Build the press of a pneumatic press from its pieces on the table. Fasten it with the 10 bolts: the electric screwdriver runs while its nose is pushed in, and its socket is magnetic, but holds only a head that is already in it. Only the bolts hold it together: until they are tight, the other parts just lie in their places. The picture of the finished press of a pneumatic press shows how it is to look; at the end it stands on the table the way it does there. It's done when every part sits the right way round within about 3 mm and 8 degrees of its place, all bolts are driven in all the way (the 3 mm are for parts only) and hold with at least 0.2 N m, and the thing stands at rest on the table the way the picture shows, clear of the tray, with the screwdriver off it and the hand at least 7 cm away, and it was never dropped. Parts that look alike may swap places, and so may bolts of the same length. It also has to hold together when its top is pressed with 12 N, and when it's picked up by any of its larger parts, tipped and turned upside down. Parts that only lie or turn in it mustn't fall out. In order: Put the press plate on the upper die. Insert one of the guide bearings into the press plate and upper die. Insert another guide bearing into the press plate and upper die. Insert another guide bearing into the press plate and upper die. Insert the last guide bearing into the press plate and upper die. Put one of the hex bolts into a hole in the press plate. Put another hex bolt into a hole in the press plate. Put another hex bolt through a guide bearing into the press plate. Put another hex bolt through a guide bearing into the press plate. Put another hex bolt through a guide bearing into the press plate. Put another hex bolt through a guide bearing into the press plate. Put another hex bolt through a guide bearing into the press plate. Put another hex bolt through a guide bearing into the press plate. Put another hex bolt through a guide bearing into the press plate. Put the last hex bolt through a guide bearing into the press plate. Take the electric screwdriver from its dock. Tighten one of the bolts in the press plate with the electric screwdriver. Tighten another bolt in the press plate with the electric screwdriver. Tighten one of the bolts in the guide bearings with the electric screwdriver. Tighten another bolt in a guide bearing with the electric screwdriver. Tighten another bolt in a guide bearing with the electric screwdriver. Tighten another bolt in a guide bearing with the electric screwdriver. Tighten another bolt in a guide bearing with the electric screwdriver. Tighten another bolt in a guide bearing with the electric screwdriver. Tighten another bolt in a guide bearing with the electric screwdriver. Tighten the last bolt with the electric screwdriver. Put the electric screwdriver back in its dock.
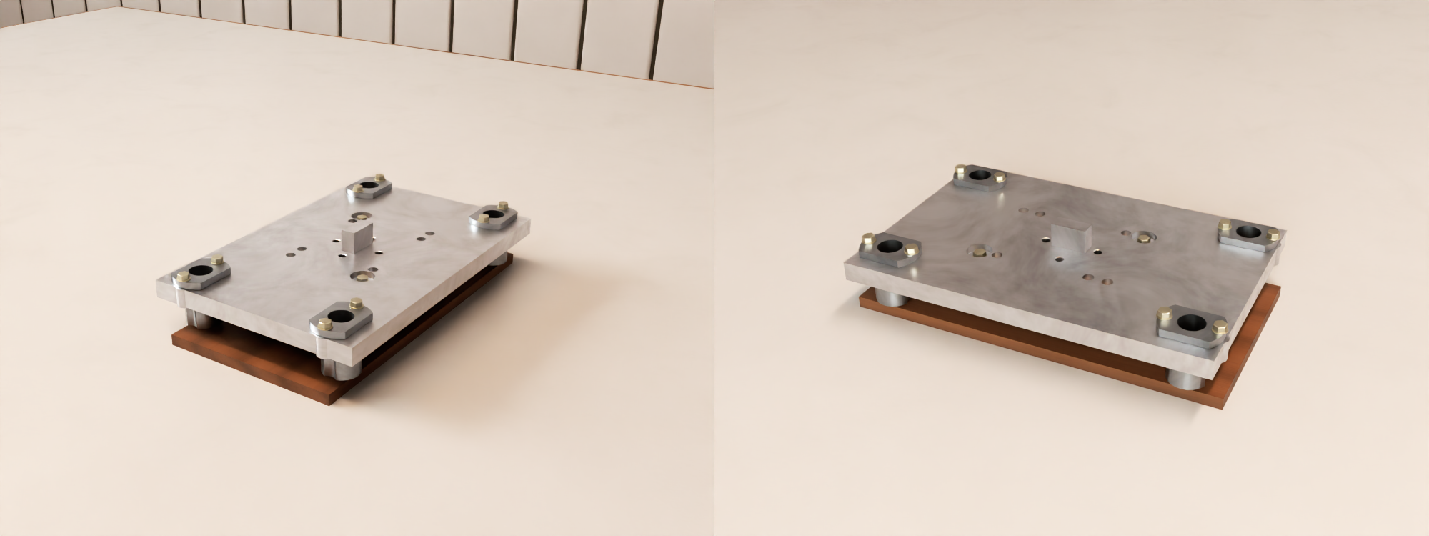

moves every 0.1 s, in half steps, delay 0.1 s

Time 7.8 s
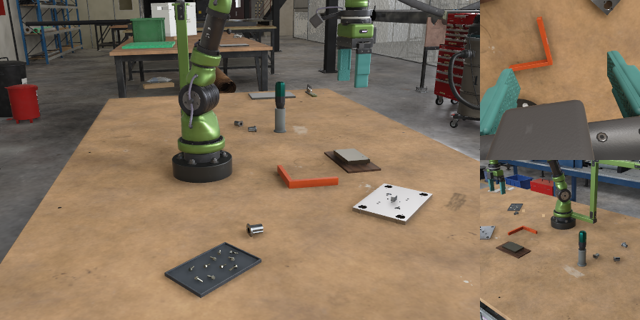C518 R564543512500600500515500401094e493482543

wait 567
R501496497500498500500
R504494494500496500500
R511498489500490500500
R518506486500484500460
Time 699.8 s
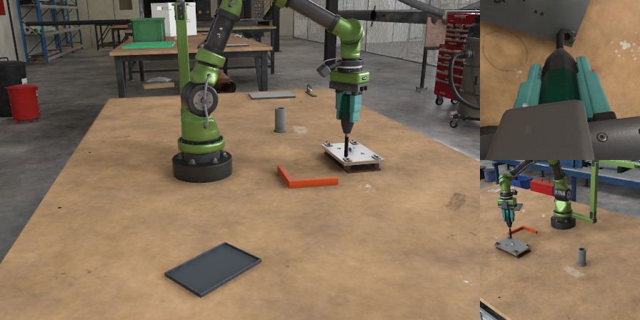C518 R573574552501600500563500422034e501485560

R498510501
hold
R497510499
R497510499
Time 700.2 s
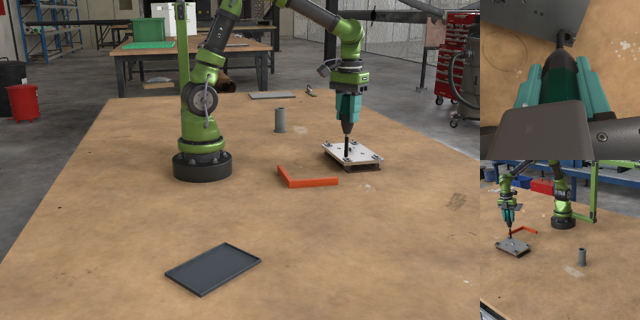C518 R573574552501600500563500422034e501485560

hold
hold
hold
R497510499
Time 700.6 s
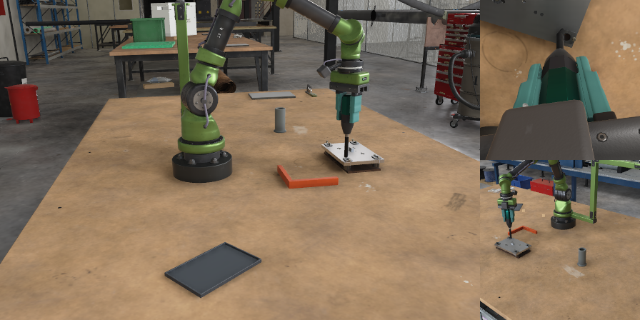C518 R573574552501600501563500422034e501485560

hold
hold
hold
hold
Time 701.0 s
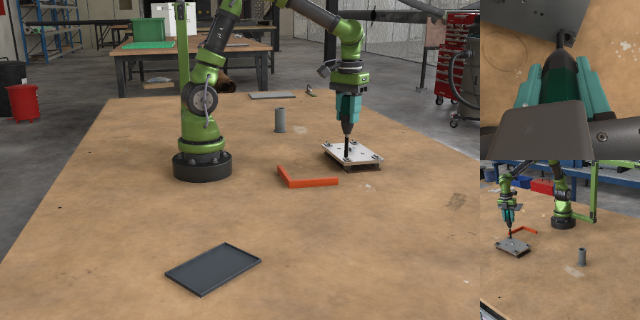C518 R573574552501600501563500422034e501485560

hold
hold
R498510501
hold
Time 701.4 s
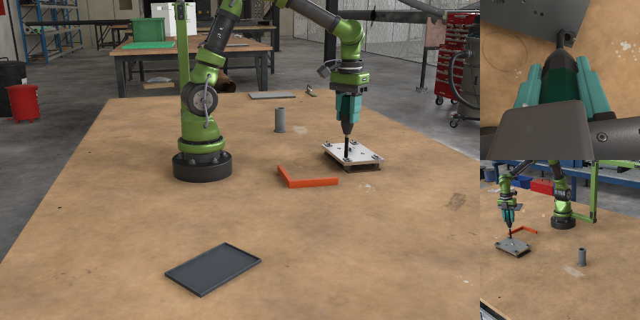C518 R573574552501600501563500422034e501485560

hold
hold
R497510499
hold
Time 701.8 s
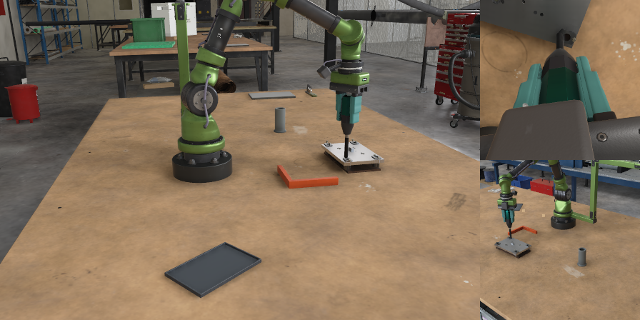C518 R573575552501600501563500422034e502485560

R496510500
hold
hold
R498510501
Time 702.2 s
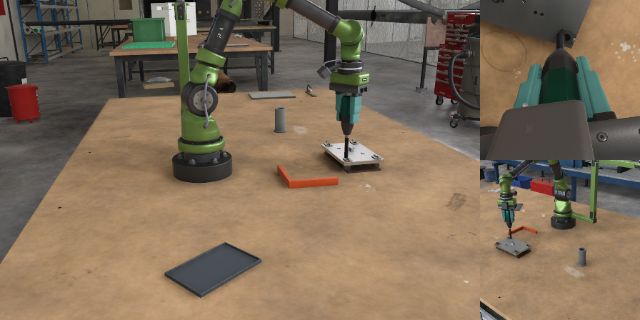C518 R573575552501600501564500423034e501485560

hold
hold
hold
hold
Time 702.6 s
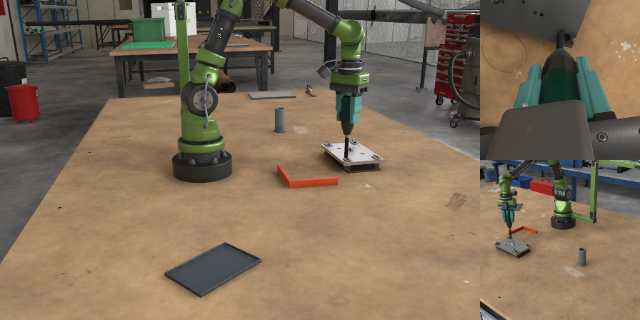C518 R573575552501600501563500422034e502485560

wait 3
R498504501
R501486502
R503472501
R504478500
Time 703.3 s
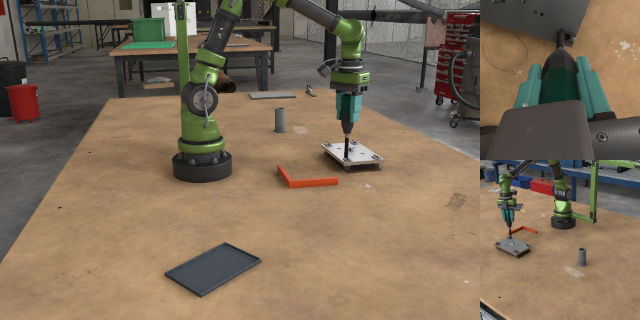C518 R573573552501600500563500422034e501485560

hold
hold
hold
hold
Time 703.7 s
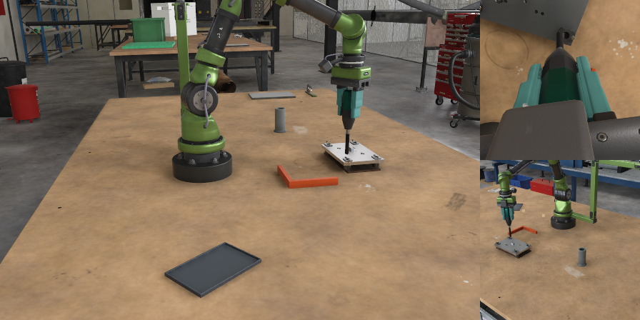C518 R573571552501600501563500422034e501485560

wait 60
R499494503
R498490507
R497490514
R496492523
R492492535
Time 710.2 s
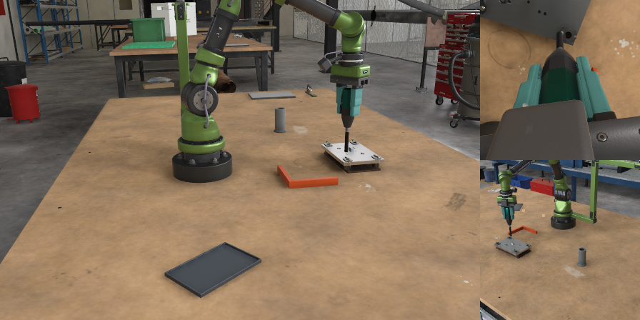C518 R573570553501600500563500422034e500484560

R490494547
R489496558
R488496563
R488496563e491500521
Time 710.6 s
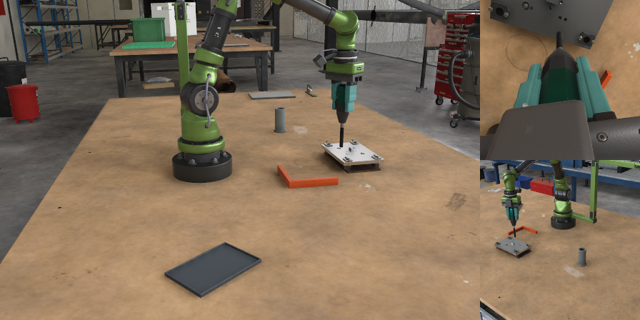C518 R571569562501600500563500422034e498483562

R489498560
R491500553498500501500
R493502543
R494502535
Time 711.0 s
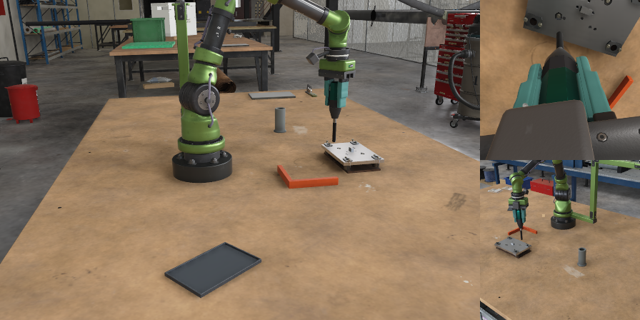C518 R569569575500600500563500422034e496484566

R496502527500500500500
R497502520
R498502516498500501500
R499504509
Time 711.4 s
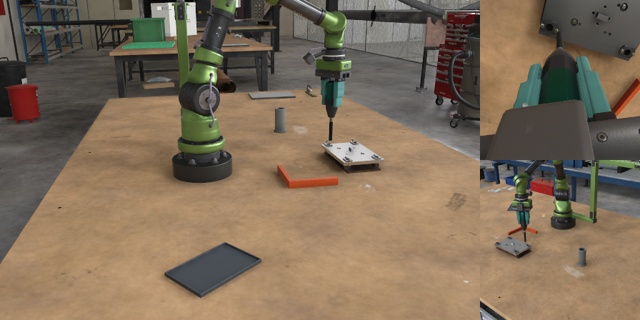C518 R567570583500600499563499422034e496484567

R500508504
R500506500
R500504500
R500502500
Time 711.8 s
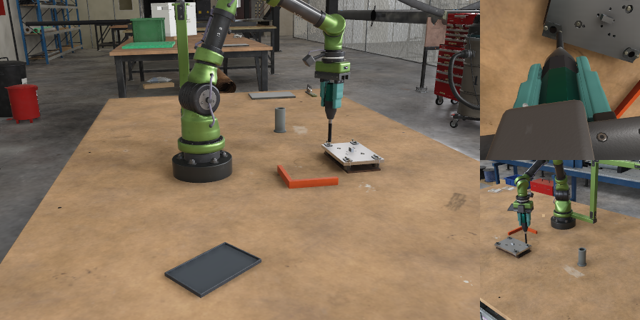C518 R567571584500600498563499422034e497484568

R500502500
R500502500
R500506500
R500510500
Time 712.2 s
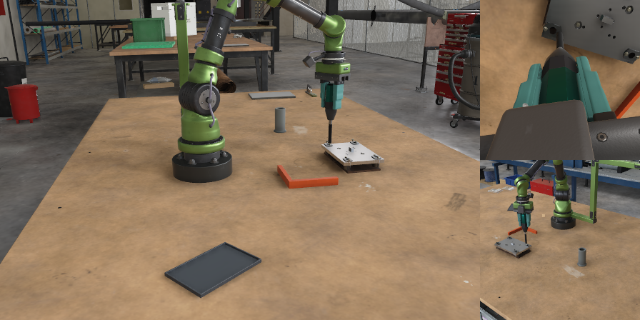C518 R567572584500600498563499422034e497484568

R497512499
R496514500
R496514500
R497512499
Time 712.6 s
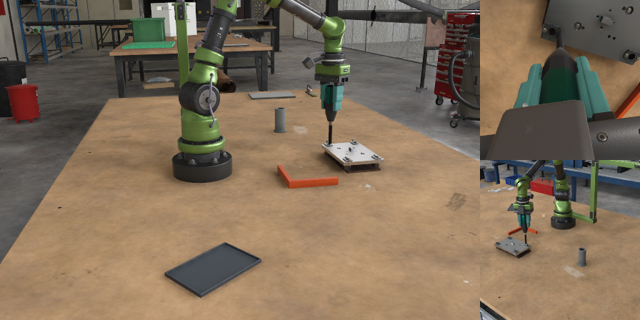C518 R567573584500600498563498422034e497485568

R497512499
R497512497503500501500
hold
R497512497503500501500
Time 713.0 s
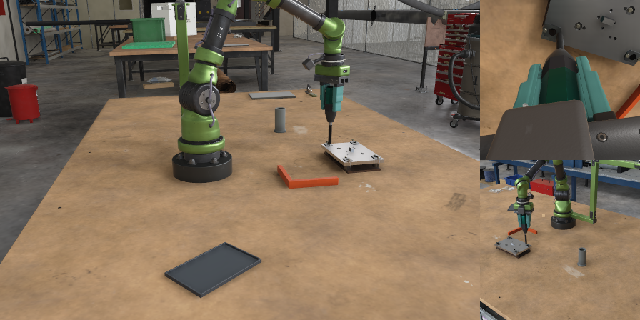C518 R567574584501600499563499422034e497484568

hold
hold
hold
hold
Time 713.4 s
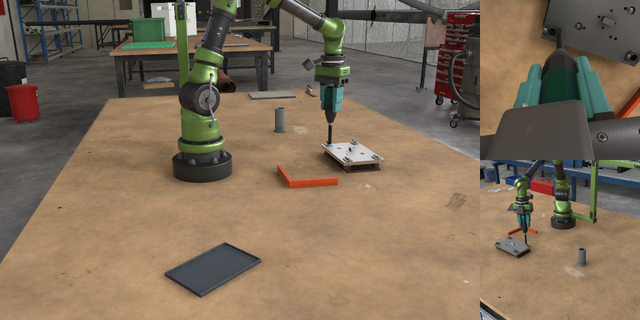C518 R567574583501600501563500422034e497484568

hold
hold
R497510499
hold
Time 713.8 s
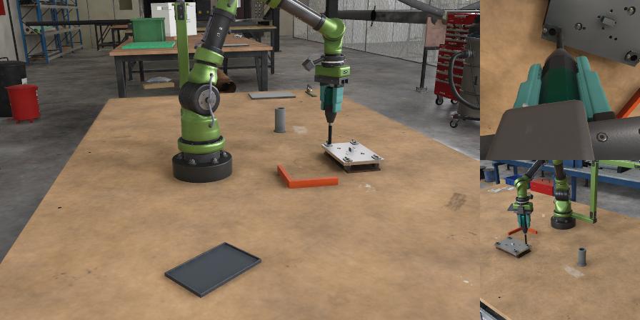C518 R567574583501600501563500422034e497484568

hold
R497510499500500500500
hold
R497510499
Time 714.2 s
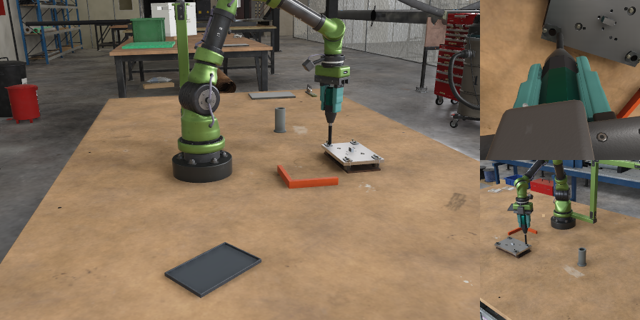C518 R567574583501600501563500422034e497484568

hold
R497510499
hold
hold
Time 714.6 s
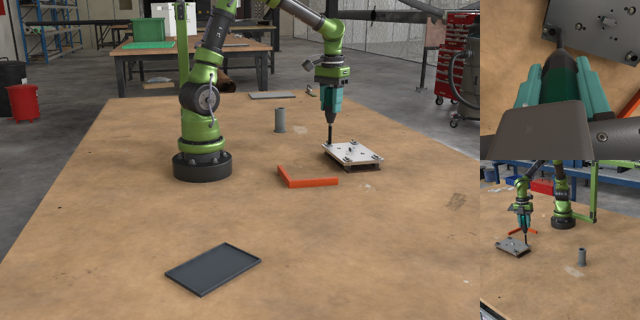C518 R567574583501600501563500422034e497484568

R498510501
hold
hold
R497510499
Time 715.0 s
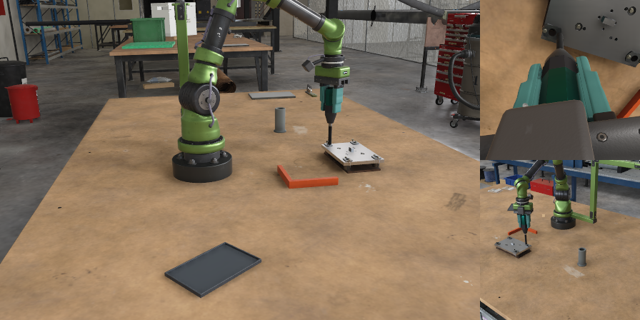C518 R567574583501600501562500422034e497484568

hold
hold
hold
R498510501
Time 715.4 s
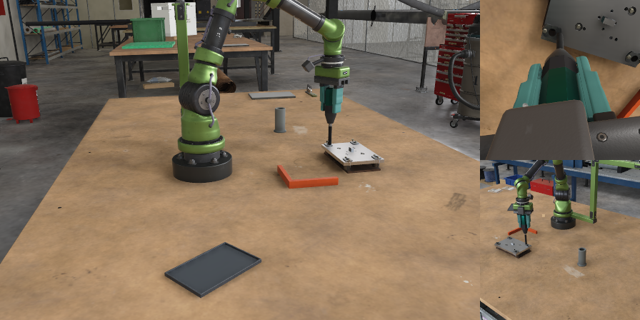C518 R567574583501600501563500422034e497484568

hold
R497510499
hold
hold
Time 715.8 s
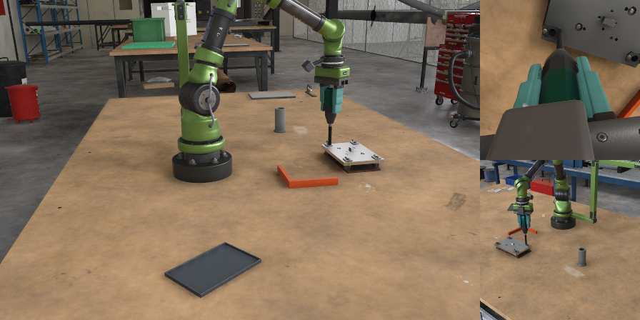C518 R567575583501600501563500422034e497484568

R497510499
hold
hold
R496510500
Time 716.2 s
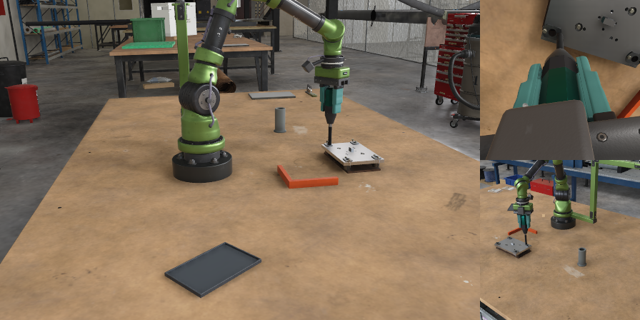C518 R567575583501600501563500422034e497484568

hold
hold
R497510499
hold
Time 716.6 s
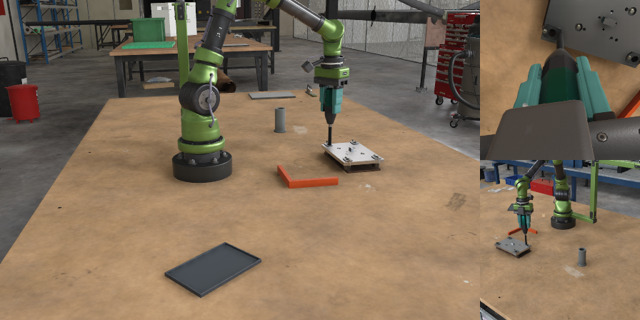C518 R567575583502600501563500422034e497484567

hold
hold
hold
hold
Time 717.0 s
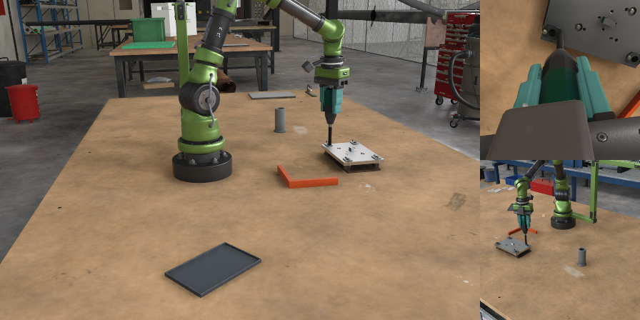C518 R567575583501600501563500422034e497484568

hold
R498504501
R499486503
R501474502
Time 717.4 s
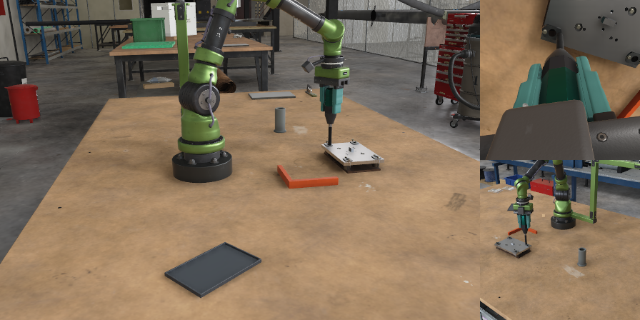C518 R567575583501600501563500422034e497484568

R501480502
hold
hold
hold
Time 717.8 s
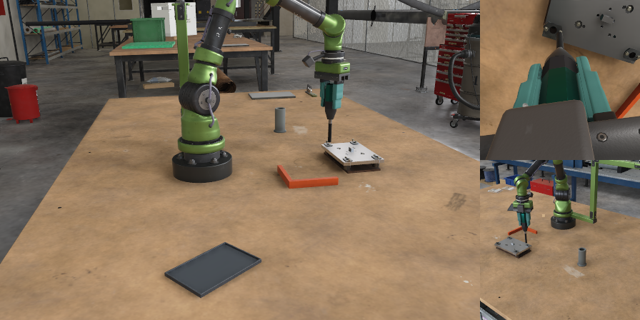C518 R567571583501600501563500422034e496484567

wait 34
R500496500
R500494500
R498492505502500499500
R496492512
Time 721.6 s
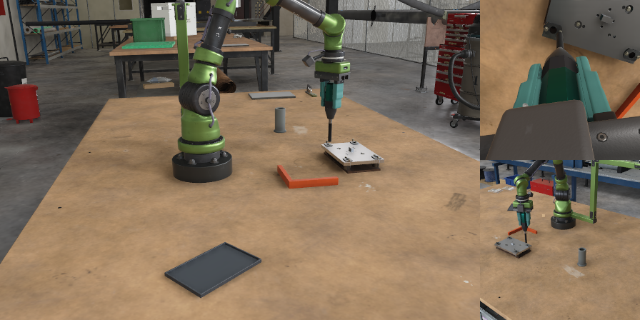C518 R567571583501600501563500422034e496484567

R496492517503500501500
R498494516503500501500
R499498513504500500500
R497502510506500500500
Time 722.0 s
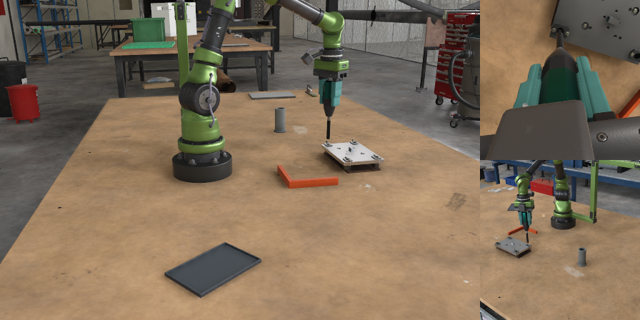C518 R566570586500600502563502422034e496484567

R497504503
R498504501502500499500
R501504502
R501504502
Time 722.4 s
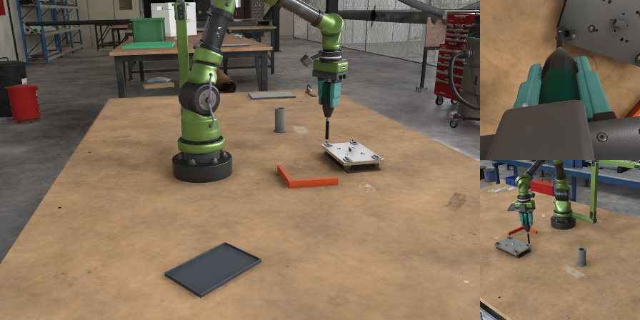C518 R566571588501600505563504422034e495484567

R500504500
hold
R499502498
R499506498
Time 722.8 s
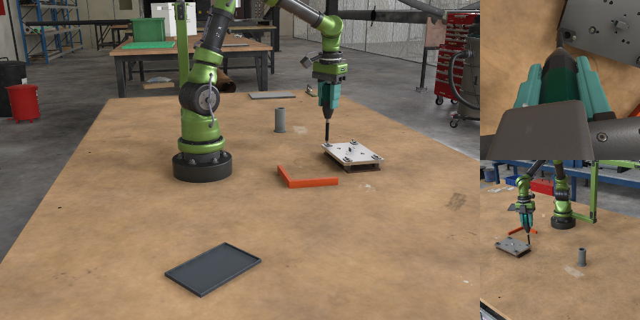C518 R566572588501600506563504422034e496484567

R500508500
R500512500
R499514498
R497516499
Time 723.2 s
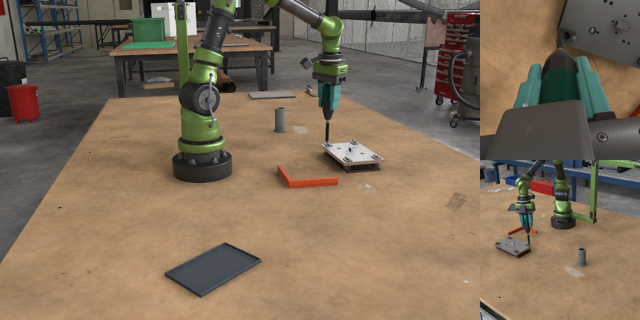C518 R566573588501600506563504422034e496484567

R497514499
R498512501496500500500
R500512504494500500500
R500512504493500503500
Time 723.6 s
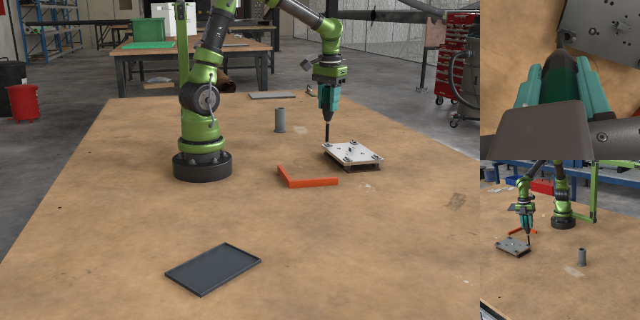C518 R566574588501600505563503422034e496484567

R500512504494500502500
R500512504494500500500
hold
hold
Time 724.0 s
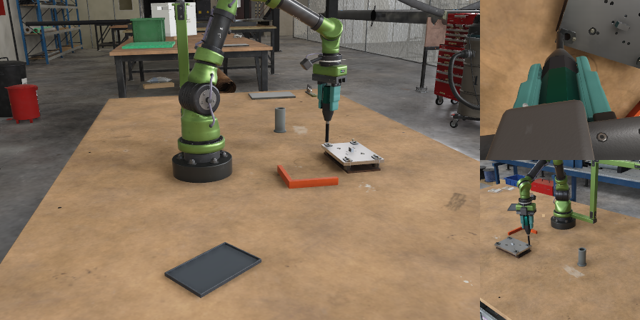C518 R566574589500600501563501422034e497485569

hold
hold
R498510501
hold
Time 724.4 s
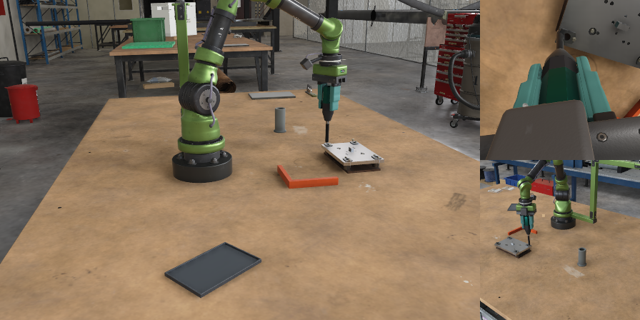C518 R566574589500600500563500422034e497485569

hold
hold
R500510500
hold
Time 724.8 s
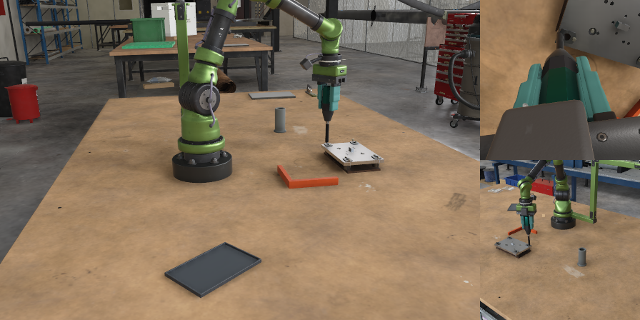C518 R566574589500600500563500422034e497485570

hold
hold
hold
R497508499
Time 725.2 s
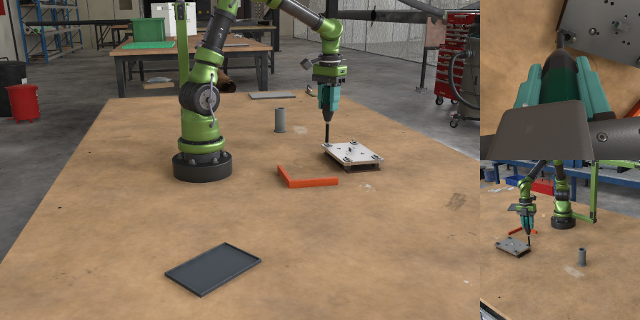C518 R566574589500600500563500422034e498485570

hold
R497510499
hold
R498510501
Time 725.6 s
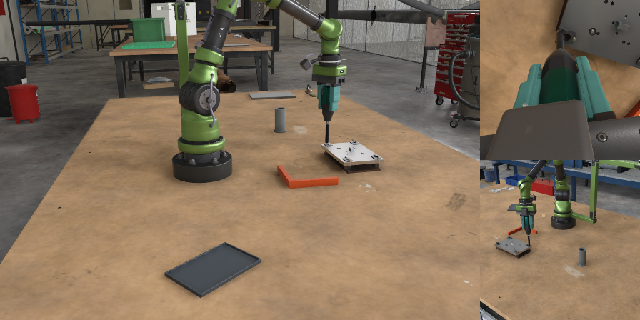C518 R566574589501600500563500422034e497485569

hold
hold
hold
hold
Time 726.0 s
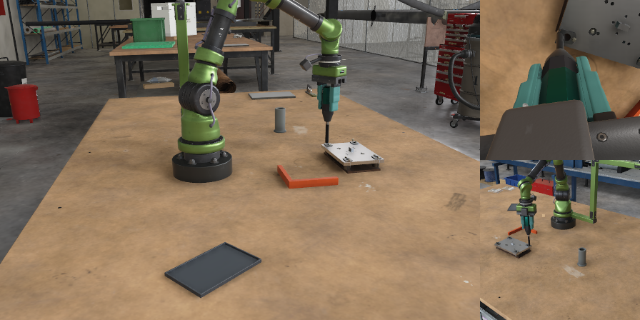C518 R566574589501600500563500422034e497485570

R497510499
hold
hold
hold
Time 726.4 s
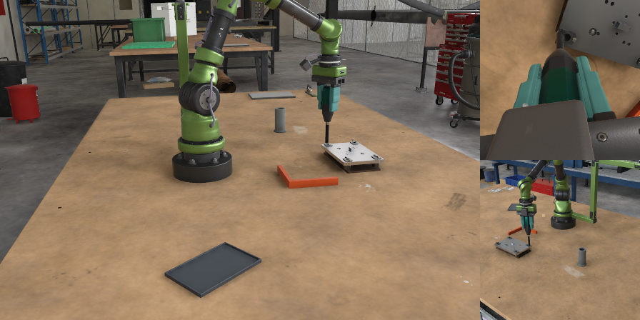C518 R566575589501600500563500422034e497485569

R500510500
hold
hold
R497510499
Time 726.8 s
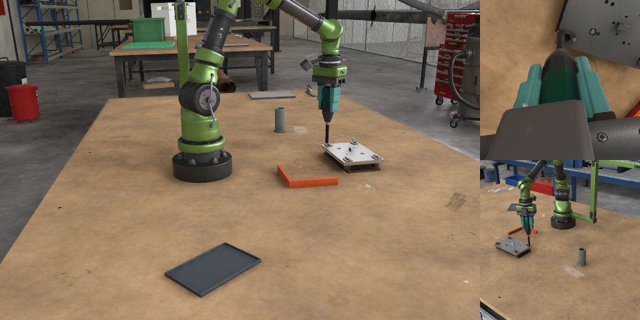C518 R566575589500600500563500422034e498485570

hold
hold
hold
hold
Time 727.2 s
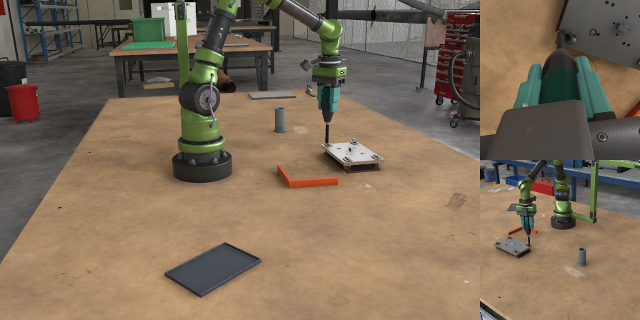C518 R566575589500600500563500423034e497485570

hold
hold
R498506501
R500490500
R503476501
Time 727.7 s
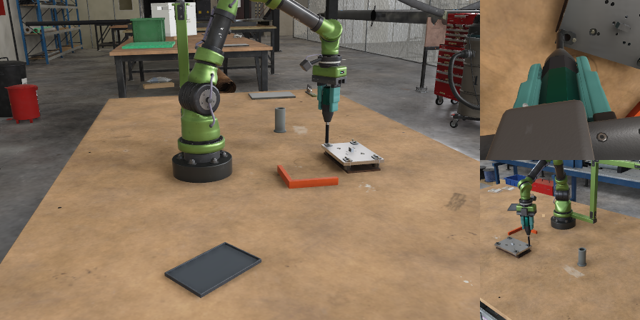C518 R566575589500600500563500422034e497485570

R503480501
hold
hold
R500496500
